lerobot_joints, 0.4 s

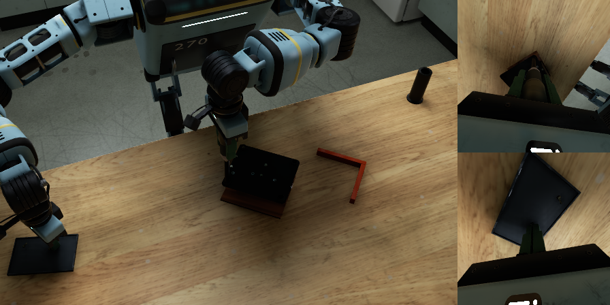R joints 85 75 -62 91 -99 83 76, 475 -517 15, 0 -1 -100, -87 -49 1, 2. L joints 129 -4 -83 73 -84 98 -8, 495 -89 208, 0 0 -100, -100 -8 0, 35. Torso joints 351. Camera 1156 -321 1022, -61 22 -77, 35 94 -1
{"right_j1.pos": 85.1, "right_j2.pos": 74.6, "right_j3.pos": -62.4, "right_j4.pos": 91.2, "right_j5.pos": -99.0, "right_j6.pos": 83.1, "right_j7.pos": 75.9, "right_grip.pos": 1, "left_j1.pos": 128.8, "left_j2.pos": -3.7, "left_j3.pos": -83.4, "left_j4.pos": 73.0, "left_j5.pos": -84.3, "left_j6.pos": 98.2, "left_j7.pos": -7.6, "left_grip.pos": 31, "t1.pos": 351.1}

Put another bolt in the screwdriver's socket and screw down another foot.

{"right_j1.pos": 85.1, "right_j2.pos": 74.5, "right_j3.pos": -62.4, "right_j4.pos": 91.1, "right_j5.pos": -99.0, "right_j6.pos": 83.2, "right_j7.pos": 75.8, "right_grip.pos": 0, "left_j1.pos": 128.4, "left_j2.pos": -3.7, "left_j3.pos": -83.6, "left_j4.pos": 72.9, "left_j5.pos": -84.3, "left_j6.pos": 98.0, "left_j7.pos": -7.7, "left_grip.pos": 0, "t1.pos": 351.0}
